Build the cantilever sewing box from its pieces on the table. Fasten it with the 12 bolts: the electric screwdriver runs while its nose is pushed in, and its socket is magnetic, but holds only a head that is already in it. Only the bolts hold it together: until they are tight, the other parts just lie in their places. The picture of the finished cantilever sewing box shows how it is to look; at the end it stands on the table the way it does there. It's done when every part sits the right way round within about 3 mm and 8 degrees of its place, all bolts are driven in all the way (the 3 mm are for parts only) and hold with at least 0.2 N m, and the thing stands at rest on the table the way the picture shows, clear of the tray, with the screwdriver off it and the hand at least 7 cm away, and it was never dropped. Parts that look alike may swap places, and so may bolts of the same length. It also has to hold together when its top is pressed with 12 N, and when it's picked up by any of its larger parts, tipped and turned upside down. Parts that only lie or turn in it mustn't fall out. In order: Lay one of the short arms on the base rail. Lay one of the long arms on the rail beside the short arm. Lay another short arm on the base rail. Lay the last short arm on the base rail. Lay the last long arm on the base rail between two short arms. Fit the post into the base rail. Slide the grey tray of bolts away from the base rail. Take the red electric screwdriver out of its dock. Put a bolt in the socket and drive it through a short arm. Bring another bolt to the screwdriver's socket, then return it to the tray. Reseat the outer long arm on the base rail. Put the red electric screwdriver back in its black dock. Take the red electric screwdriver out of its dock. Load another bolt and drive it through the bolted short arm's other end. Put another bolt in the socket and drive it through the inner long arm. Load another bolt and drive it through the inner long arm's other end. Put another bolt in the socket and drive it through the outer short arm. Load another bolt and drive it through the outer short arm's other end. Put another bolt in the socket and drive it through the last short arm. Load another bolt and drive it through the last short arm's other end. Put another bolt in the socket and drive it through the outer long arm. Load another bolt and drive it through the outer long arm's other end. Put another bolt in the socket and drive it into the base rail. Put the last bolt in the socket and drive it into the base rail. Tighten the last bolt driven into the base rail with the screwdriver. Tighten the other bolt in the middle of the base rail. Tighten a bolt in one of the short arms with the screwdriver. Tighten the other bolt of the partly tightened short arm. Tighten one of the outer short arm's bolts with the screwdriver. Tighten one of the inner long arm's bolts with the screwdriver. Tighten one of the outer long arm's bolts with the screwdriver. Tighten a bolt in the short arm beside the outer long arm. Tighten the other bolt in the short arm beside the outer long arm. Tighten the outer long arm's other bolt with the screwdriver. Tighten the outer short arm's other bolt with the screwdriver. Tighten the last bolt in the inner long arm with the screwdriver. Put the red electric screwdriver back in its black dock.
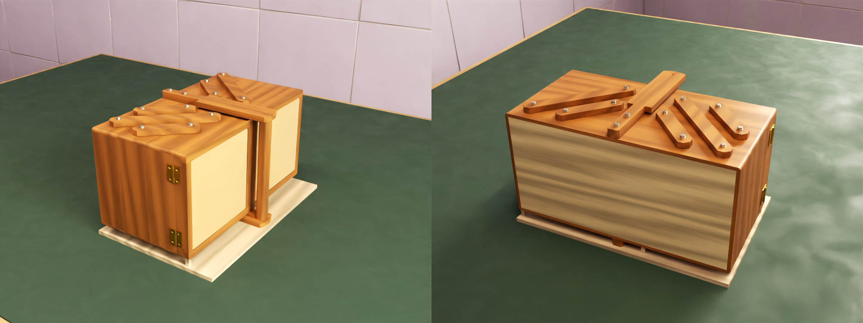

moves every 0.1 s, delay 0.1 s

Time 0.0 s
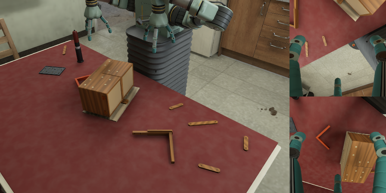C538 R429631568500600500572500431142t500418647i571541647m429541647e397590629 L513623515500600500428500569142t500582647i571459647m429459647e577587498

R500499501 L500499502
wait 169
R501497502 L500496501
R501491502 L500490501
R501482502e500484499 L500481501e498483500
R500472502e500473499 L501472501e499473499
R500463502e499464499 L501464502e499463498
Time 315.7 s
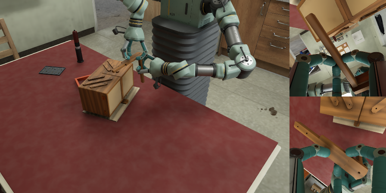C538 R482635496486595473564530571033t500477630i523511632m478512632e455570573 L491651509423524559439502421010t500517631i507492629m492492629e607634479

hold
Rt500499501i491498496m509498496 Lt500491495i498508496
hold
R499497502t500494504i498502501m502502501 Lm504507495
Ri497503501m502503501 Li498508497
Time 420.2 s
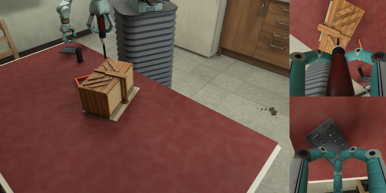C538 R355691666498599490404495472012t500486633i512507632m488507633e381600730 L448609515500600500414499449027t500524632i517489631m483489631e517566525

hold
hold
Li476509479
hold
hold
Li475509478
hold
hold
Li476509479
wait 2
Li475510478
R501503499500499500500
R502512494500498500500
R503523488500496501500i499500500 Li476509479
R505534482500495501500
R505536482
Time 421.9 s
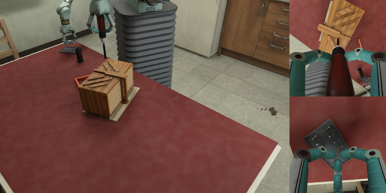C538 R355694664498599490405495470012t500486633i512507632m488507633e381602728 L448609515500600499414499449027t500524632i517489631m483489631e517566525

R504533486500497501500 Li475510478
R503526493
R501520498
R502516501t500501500m500499500 Li476509479
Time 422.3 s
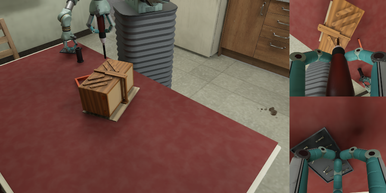C538 R356704659498599490406494467012t500486633i511507632m488507633e381609721 L448609515500600500414499449027t500524632i517489631m483489631e517566525

R501512502
R501508502
Li475510478
R501503502 Lm522507484
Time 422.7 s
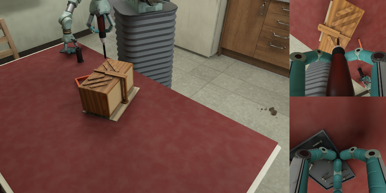C538 R356708659497599490406494466010t500488632i511507632m488506633e382612720 L448609515500600499414499449027t500524632i517489631m483489631e517566525

Li476509479
R501503502t500499501i499499499m502499499
Rt500502499i496497497m505498497
R501504502t500503499i494496496m506497496
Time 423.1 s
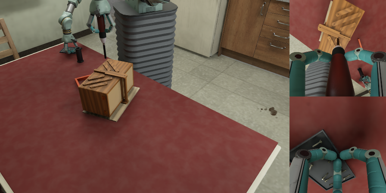C538 R356709659497599490406494466009t500489631i511507632m488506632e382612720 L448609515500600500414499449027t500524632i517489631m483489631e517566525

R501504502
hold
hold
Rt500501500i495497497m503499498
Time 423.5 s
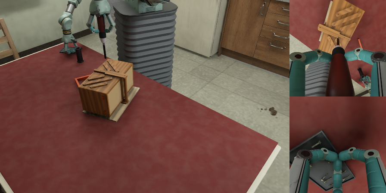C538 R356709658497599490406494466003t500491630i510506631m492504630e382613720 L448609515500600500414499449027t500524632i517489631m483489631e517566525

hold
hold
R501504504500500500500
R501501503
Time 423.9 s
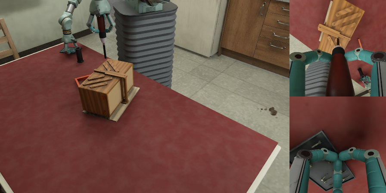C538 R356709658497599490406494466003t500491630i510506631m493504630e382613720 L448609515500600500414499449027t500524632i517489631m483489631e517566525

R502498503
R501492503
R501486503
R500480503500500500500t500502499i494496496m504498498
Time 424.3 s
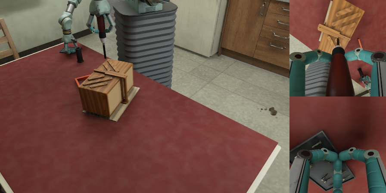C538 R356709659498599490406494466003t500492630i509506631m493504630e382613720 L448609515500600500414500449027t500524632i517489631m483489631e517566525

R500477503t500501500i496498498m503498499
R501481502t500500501i498499500m501499500
hold
R501493501t500501500i498499499m502498499
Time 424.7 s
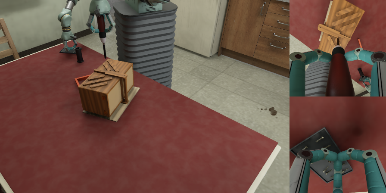C538 R356703659497599490406494466001t500491630i507504631m493504630e381609722 L448609515500600499414499449027t500524632i517489631m483489631e517566525

Rt500502500
hold
hold
Rt500502499i497498498
hold
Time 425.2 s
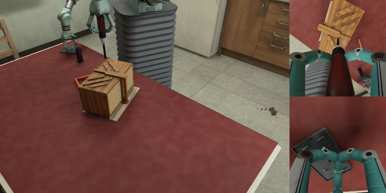C538 R356702659498599490406494466000t500492631i507504631m493504631e381608722 L448609515500600500414499449027t500524632i517489631m483489631e517566525

hold
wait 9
Rm502497498
hold
hold
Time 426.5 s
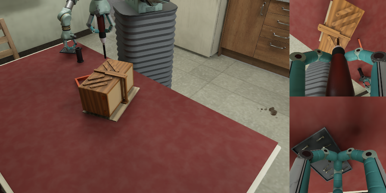C538 R356702659498599490406494466000t500492631i507504631m493504631e381608722 L448609515500600500414499449027t500524632i517489631m483489631e517566525

hold
hold
R501495501 L497498507499500500500
R501487501 L490500515497500500500
R504480497499503498500 L479503527495500500500
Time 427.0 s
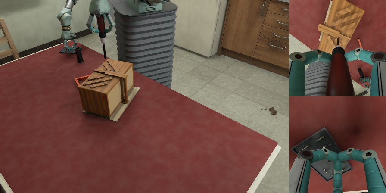C538 R356702659498599490406494466000t500492631i507504631m493504631e381608722 L448609516500600499414499449027t500524632i517489631m483489631e517566525

R509476492498508495500 L469505539493499500500
R514476486496513491500 L461508549493499500500
R518479480495517488500 L458510555493499501500
R521480477495520486500 L458512558494500501500i475510478
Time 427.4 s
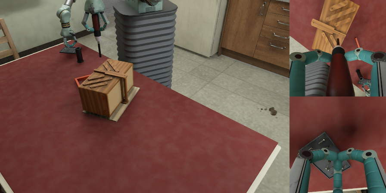C538 R359695656502599488404498473000t500492631i507504631m493504631e381605722 L439611526500600493415496448027t500524632i517489631m483489631e510564525

R523481474495521485500 L460514559496500502500
R525482473495522485500 L462515560498501502500
R525483473495522484500 L464516561i476510479
R524483474496522484500m502497499 L466517562
